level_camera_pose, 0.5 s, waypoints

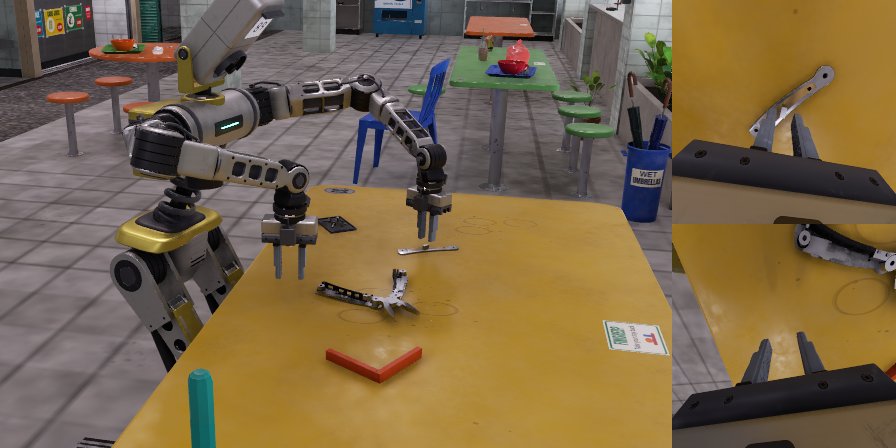R -88 645 1492, -1 100 0, 100 1 -6, 36. L 245 703 1881, 0 100 0, 73 0 -69, 22. Base. Camera 747, 0 34 94, 100 -1 0
R478661623499600500600501494036 L561676720500600500573500431022 B500500500

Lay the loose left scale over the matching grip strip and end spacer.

L561682720
